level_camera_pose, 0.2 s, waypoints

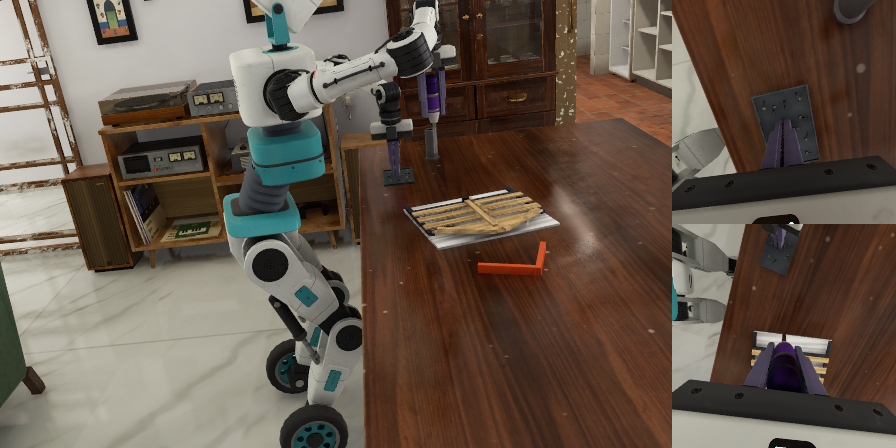R 214 405 1739, 0 100 0, 98 0 17, 35. L 112 648 1996, 0 100 0, 99 0 -11, 2. Base. Camera 663, -5 37 93, 99 13 0
R553601685500600500598500517035 L528662749500600500599500489002 B500500500

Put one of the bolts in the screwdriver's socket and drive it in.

R553601686500600500598500517000 L528661749500600500599500489000
